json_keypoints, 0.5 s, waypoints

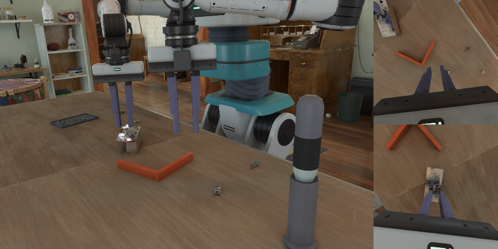R 483 48 70, 0 0 -100, 82 -58 0, 23. L 470 327 120, 0 0 -100, -81 58 0, 29. Base. Camera 829 835 323, -55 -78 -30, -81 59 -5
{"right": {"points": [483.5, 48.3, 189.7, 466.0, 60.6, 69.7, 500.9, 35.9, 69.7]}, "left": {"points": [470.2, 326.4, 240.3, 450.0, 340.8, 120.4, 489.5, 312.5, 120.2]}, "base": [0.0, 0.0, 0.000]}

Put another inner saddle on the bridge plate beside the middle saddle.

{"right": {"points": [484.8, 49.6, 177.2, 476.1, 54.0, 57.2, 492.4, 42.5, 57.2]}, "left": {"points": [470.3, 326.4, 240.2, 450.0, 340.8, 120.4, 489.6, 312.5, 120.1]}, "base": [-0.1, 0.0, 0.000]}
